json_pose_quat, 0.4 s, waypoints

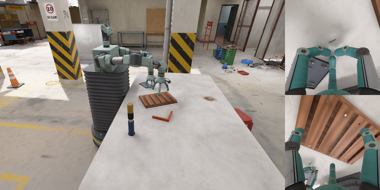R 570 -176 90, -1 0 -100, -90 -44 1, 142, tips 0 -82 147, 71 41 147, -70 41 147. L 466 38 13, 4 -14 -99, 27 -95 14, 12, tips 0 14 132, 12 -7 133, -12 -7 133. Base. Camera 585 -1430 702, -13 88 -47, 99 14 0
{"right": {"position": [0.570, -0.176, 0.090], "rotation": [0.003, 0.850, -0.528, -0.002], "gripper": 0.142, "thumb": [0.000, -0.082, 0.147], "index": [0.071, 0.041, 0.147], "middle": [-0.070, 0.041, 0.147]}, "left": {"position": [0.466, 0.038, 0.013], "rotation": [0.070, 0.988, 0.137, 0.009], "gripper": 0.012, "thumb": [0.000, 0.014, 0.132], "index": [0.012, -0.007, 0.133], "middle": [-0.012, -0.007, 0.133]}, "base": [0.000, 0.000, 0.000]}

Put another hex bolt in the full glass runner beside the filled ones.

{"right": {"thumb": [0.000, -0.083, 0.147], "index": [0.070, 0.041, 0.147], "middle": [-0.070, 0.040, 0.147]}, "left": {"position": [0.473, 0.033, 0.012], "rotation": [0.069, 0.990, 0.119, 0.007], "gripper": 0.011, "thumb": [0.000, 0.013, 0.132], "index": [0.012, -0.006, 0.133], "middle": [-0.011, -0.007, 0.132]}}
